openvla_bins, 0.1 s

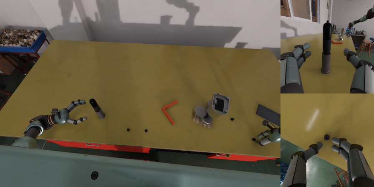R 700 270 728, 0 54 84, 83 -47 30, 24, tips 0 -21 145, 12 20 147, -12 20 147. L -328 96 720, 95 -29 15, 33 80 -51, 89, tips 0 54 146, 12 -53 147, -12 -52 147. Base. Camera 799, 0 -54 -84

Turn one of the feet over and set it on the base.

126 128 133 128 128 128 49 128 128 128 128 128 128 128 128 128 128 128 128 128 128 128 181 128 128 128 128 128 128 128 128 128 128 128 128
